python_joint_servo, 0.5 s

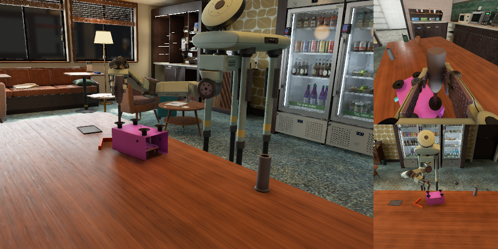R joints 64 83 -66 103 -59 51 -33, 796 71 267, 41 85 -34, 90 -43 1, 31. Torso joints 576. Base. Camera 1324 1181 419, -61 -76 -24, -78 62 2
arm.servo_j([1.113, 1.445, -1.160, 1.797, -1.028, 0.899, -0.568])
arm.gripper.move(0.031)
torso.move(0.576)
base.move(0.000, 0.000, 0.000)

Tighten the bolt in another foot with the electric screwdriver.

arm.servo_j([1.113, 1.441, -1.170, 1.799, -1.038, 0.897, -0.574])
arm.gripper.move(0.000)
